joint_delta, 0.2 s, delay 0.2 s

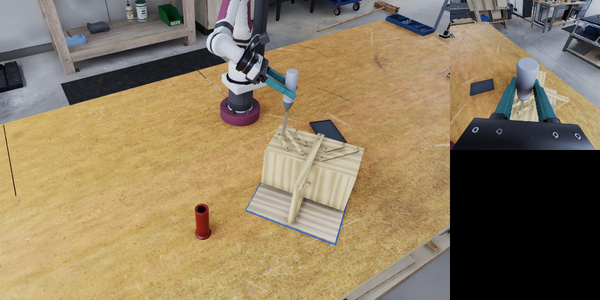R joints 45 8 112 35 93 34, 375 -73 348, 58 65 -49, 75 -67 0, 33. Camera 1007 -669 880, -64 38 -67, 50 86 1

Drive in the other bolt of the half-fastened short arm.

R510487519491515482467
